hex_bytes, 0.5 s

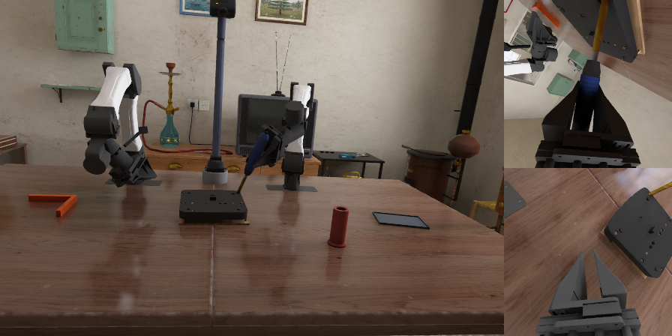R -296 299 1067, 55 75 37, 82 -38 -44, 18. L 16 235 1056, -73 35 -58, 68 42 -60, 30. Camera 386, 2 23 97, 100 -7 0

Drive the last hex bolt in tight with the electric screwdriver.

800800800800800800C1F6B084F8156A67B18FDBC3
